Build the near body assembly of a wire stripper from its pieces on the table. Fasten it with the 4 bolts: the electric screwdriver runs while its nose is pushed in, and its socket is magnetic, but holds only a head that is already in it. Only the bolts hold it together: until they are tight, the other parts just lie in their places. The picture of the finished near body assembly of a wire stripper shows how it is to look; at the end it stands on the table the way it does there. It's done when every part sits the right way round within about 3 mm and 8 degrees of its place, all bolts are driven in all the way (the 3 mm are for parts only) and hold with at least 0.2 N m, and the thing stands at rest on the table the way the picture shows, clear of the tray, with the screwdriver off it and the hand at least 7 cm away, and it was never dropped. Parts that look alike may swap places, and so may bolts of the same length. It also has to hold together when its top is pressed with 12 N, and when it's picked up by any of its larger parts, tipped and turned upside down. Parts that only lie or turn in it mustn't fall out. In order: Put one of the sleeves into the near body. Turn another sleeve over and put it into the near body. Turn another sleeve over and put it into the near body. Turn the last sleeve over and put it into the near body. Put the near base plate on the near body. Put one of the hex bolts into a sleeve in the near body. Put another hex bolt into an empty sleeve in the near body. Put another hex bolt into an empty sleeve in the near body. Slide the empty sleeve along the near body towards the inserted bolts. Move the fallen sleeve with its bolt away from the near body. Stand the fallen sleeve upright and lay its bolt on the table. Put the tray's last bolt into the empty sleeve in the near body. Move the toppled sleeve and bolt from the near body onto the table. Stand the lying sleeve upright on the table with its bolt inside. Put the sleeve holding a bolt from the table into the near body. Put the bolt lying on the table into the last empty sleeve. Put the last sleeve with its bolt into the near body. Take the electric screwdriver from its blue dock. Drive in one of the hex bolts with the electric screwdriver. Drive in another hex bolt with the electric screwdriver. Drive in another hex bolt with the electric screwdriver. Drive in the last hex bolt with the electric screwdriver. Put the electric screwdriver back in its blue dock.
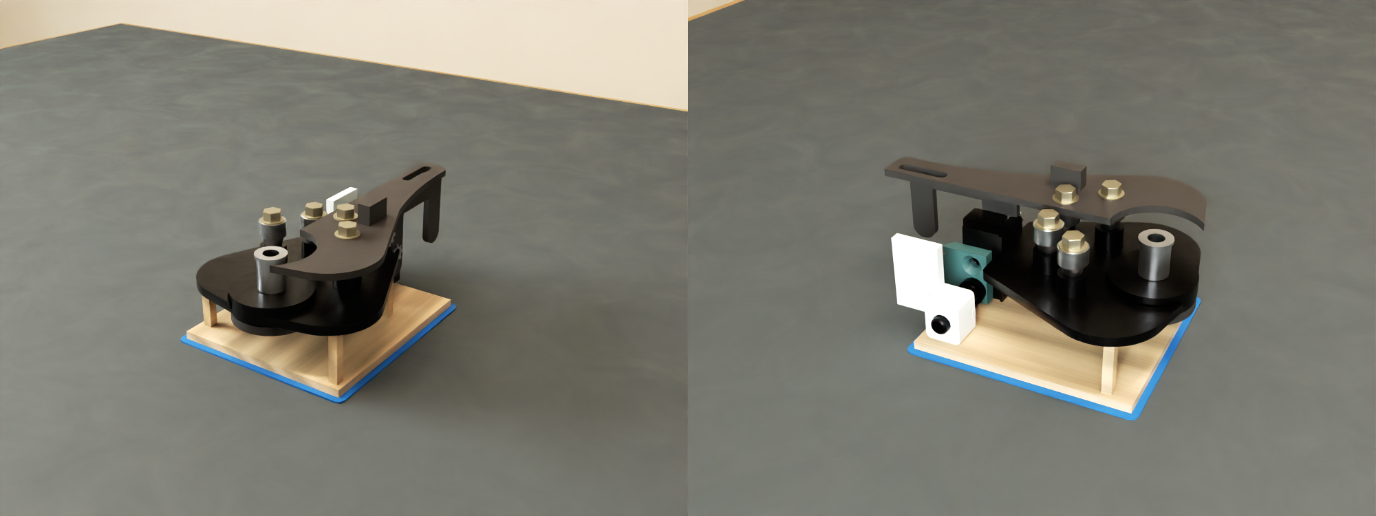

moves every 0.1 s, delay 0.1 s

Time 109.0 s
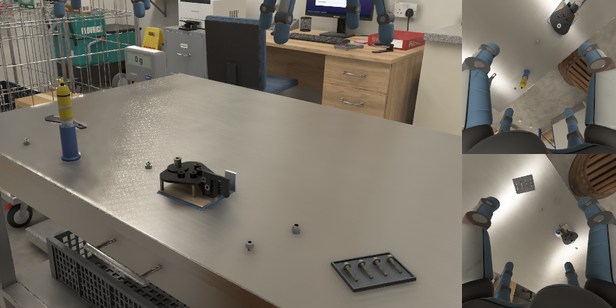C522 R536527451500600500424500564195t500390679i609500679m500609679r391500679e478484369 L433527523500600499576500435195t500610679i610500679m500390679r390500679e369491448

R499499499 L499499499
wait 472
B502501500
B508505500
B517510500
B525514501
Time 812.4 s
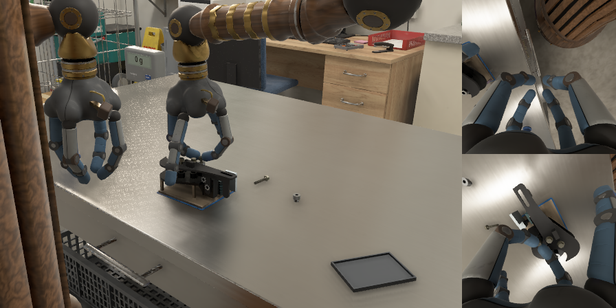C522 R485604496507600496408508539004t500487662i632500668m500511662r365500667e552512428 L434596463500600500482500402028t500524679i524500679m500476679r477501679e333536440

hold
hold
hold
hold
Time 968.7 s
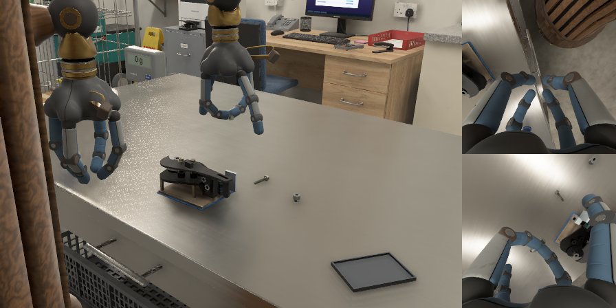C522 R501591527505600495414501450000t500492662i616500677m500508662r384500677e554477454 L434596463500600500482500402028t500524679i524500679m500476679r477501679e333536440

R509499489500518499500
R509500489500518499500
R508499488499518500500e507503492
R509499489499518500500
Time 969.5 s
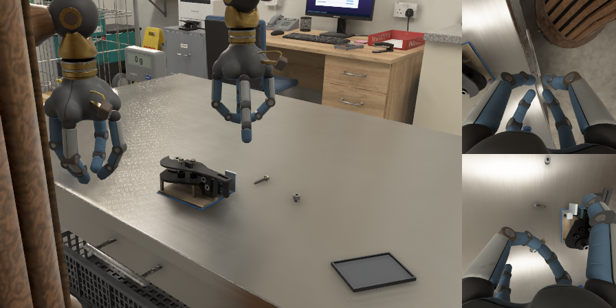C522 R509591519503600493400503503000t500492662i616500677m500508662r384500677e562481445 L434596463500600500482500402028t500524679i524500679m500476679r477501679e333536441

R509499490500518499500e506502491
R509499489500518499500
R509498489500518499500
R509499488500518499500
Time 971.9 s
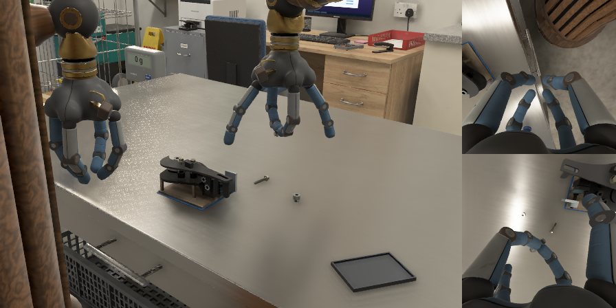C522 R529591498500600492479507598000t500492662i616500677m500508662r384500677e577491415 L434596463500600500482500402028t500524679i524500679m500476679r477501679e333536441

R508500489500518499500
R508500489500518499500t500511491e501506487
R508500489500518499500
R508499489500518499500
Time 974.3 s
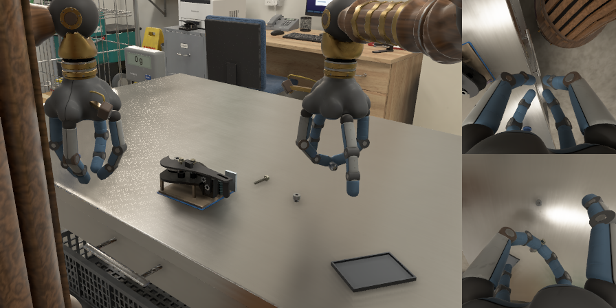C522 R551599474498600496600502509000t500492662i616500677m500508662r384500677e570514375 L434596463500600500482500402028t500524679i524500679m500476679r477501679e333536441

R505509492500518499500
R505508491500518499500
R504507492500518498500
R505507491500518498500
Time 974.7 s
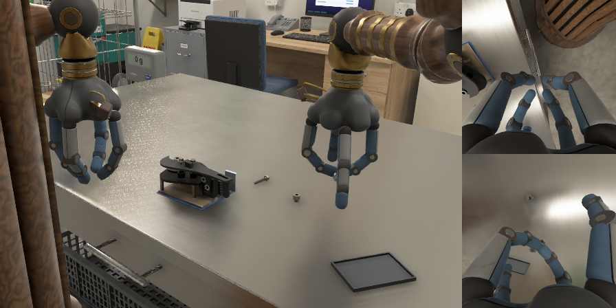C522 R554603471499600497598501481000t500492662i616500677m500508662r384500677e565519370 L434596463500600500482500402028t500524679i524500679m500476679r477501679e333536441

R505508492501518499500e488510491
R505509493501518499500
R504509494501518499500
R503510495500518499500
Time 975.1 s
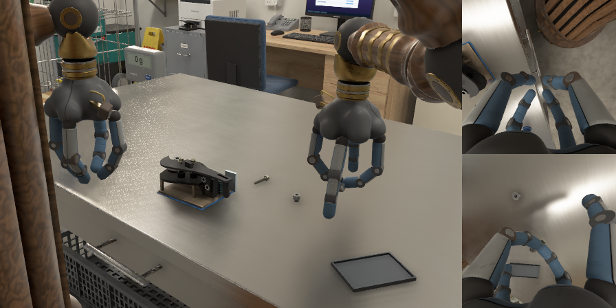C522 R557608468499600498589500454000t500492662i616500677m500508662r384500677e559524366 L434596463500600500482500402028t500524679i524500679m500476679r477501679e333536440

R502511496500518499500e487512498
R501511498501518499500
R500511499501518499500
R500511499500518499500
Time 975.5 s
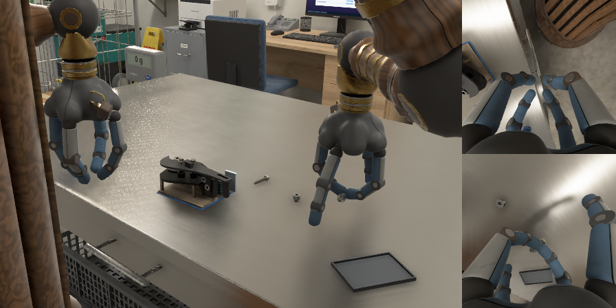C522 R558613468499600499572500431000t500492662i616500677m500508662r384500677e552530365 L434596463500600500482500402028t500524679i524500679m500476679r477501679e333536441

R499511499500516499500e487509502
R499510499501512499500
R499509499500508499500
R499508499m500478478
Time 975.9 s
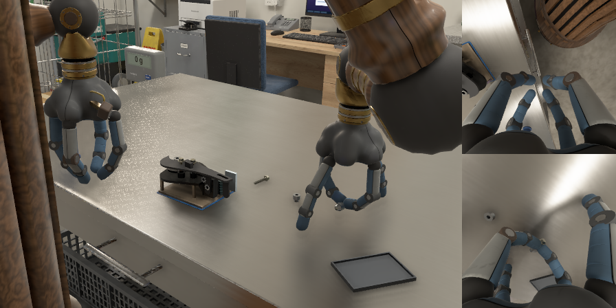C522 R558618467500600499558500418000t500492662i616500677m500508662r384500677e547534365 L434596463500600500482500402028t500524679i524500679m500476679r477501679e333536441

R499506499
hold
hold
hold
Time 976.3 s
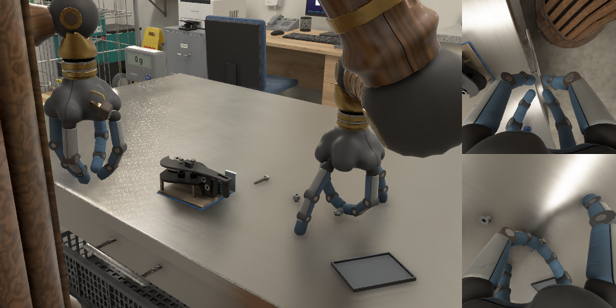C522 R558620467500600499557499418000t500492662i616500676m500508662r384500677e547534365 L434596463500600500482500402028t500524679i524500679m500476679r477501679e333536441

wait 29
R499500499
R499501499
R499502500
R499502500i499500501
R498503500
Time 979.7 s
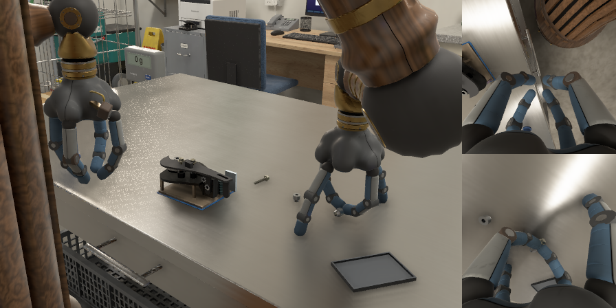C522 R558620468500600499557499418000t500492662i616501677m500508662r383501676e547534366 L434596463500600500482500402028t500524679i524500679m500476679r477501679e333536441

R498504499
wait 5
Rt500510492m500480480
Rt500504497i499500500m500490492
Rt500499500i500500501m500500501r500500501
Ri500500501m500501500r500500501
Rt500498500i500500501m500502500r501500500
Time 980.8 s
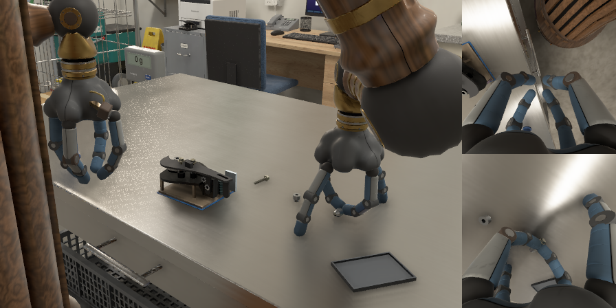C522 R558620468500600499557499418000t500491662i617501677m500509662r383501677e546534366 L434596463500600500482500402028t500524679i524500679m500476679r477501679e333536441

Rt500498499i501500499m500503499r499500499
R499505499t500497500i502500499m500503500
Rt500498500r499500500
Ri500499499m500501500
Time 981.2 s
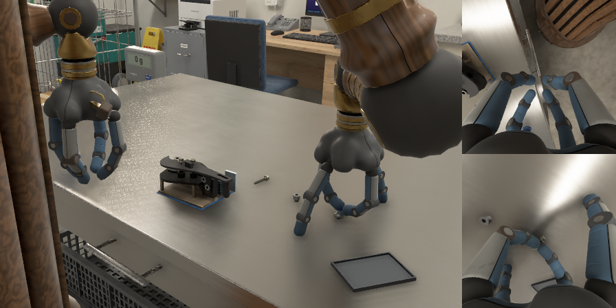C522 R558620468500600499557499418003t500488662i617501677m500512662r383501676e546534366 L434596463500600500482500402028t500524679i524500679m500476679r477501679e333536441

Rt500495500i507499496m500505500r491499496
Ri517499489r484499491
Rt500495501i523499487m500505501r481499489
Rt500498501i526499482r474499480
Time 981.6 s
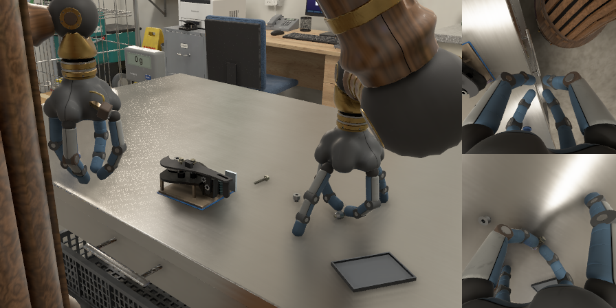C522 R558621468500600499557499418012t500484662i627500671m500516662r372500671e546535366 L434596463500600500482500402028t500524679i524500679m500476679r477501679e333536441

Rt500494501m500506501
Ri506500494r490500492
Ri501500499m500505500r499500499
hold
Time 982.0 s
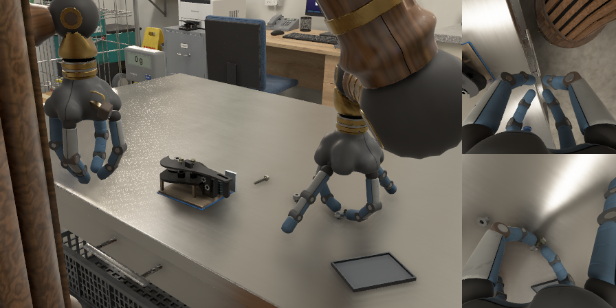C522 R558622467500600499557499418023t500478663i646500657m500521663r351500655e546535366 L434596463500600500482500402028t500524679i524500679m500476679r477501679e333536441

hold
Rr498500498
Rr496500496
Rt500499499m500501500
R499494499t500496499m500504500
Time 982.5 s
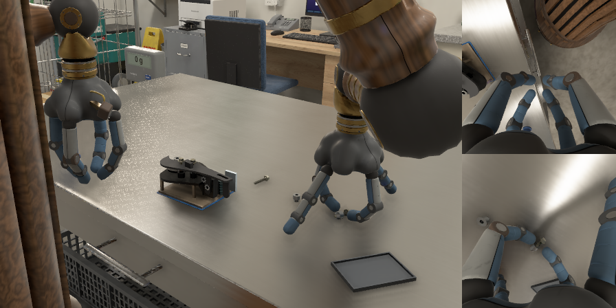C522 R558622467500600499557499418026t500477663i646500657m500523663r357500660e546535366 L434596463500600500482500402028t500524679i524500679m500476679r477501679e333536441

R499487499t500499500m500501500
R499482499t500494500m500506500e505496498
R499480498t500499500m500502500
R499480498t500493500m500507500
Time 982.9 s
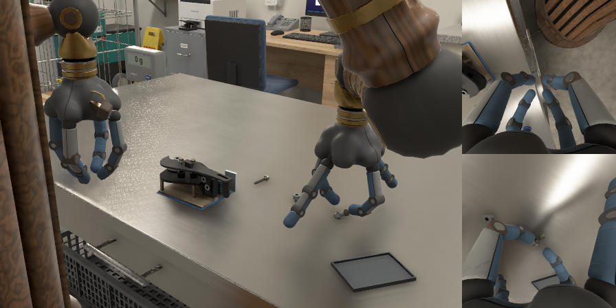C522 R557616467500600499557499418034t500473663i646500657m500527662r357500660e548533364 L434596463500600500482500402028t500524679i524500679m500476679r477501679e333536441

R500480500t500493502m500507502
R500485500
hold
Rt500499500
